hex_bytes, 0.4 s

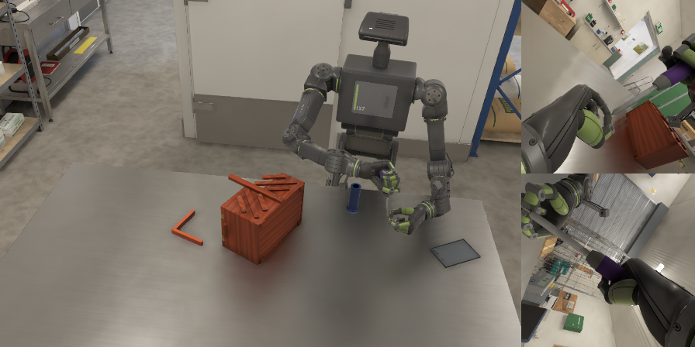R 446 1027 1289, 46 8 -89, 89 -14 44, 0, tips 35 63 103, 20 37 69, 6 36 68, -9 33 63, -22 38 55. L 453 1204 1358, -99 7 13, 13 -4 99, 0, tips 18 -41 105, 19 -53 107, 7 -45 63, -10 -43 56, -22 -42 51. Base. Camera 2090, 1 60 80, 100 -1 0

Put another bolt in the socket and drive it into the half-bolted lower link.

800800800800800800FFF8008008008008008007EE800800800800800800800800800800800800800800FFF800800800800800800800800800800800800800800800800800800
